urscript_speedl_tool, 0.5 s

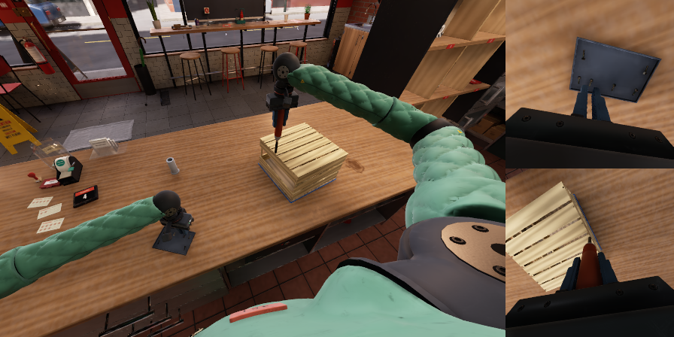R 110 412 649, 0 100 0, -96 0 -27, 30. L -288 729 333, 0 100 -1, -98 0 20, 9. Base. Head -21 46. Camera 1524, 0 72 69, 100 0 0

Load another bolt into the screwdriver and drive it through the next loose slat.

speedl(in_tool([-0.001, 0.000, 0.006, 0.00, 0.00, 0.00]), a=5) # right
rq_move(207) # right
speedl(in_tool([0.002, -0.001, 0.008, 0.00, 0.00, 0.02]), a=5) # left
rq_move(233) # left
set_base([0.000, 0.000, 0.000])
set_head([0.00, 0.00])
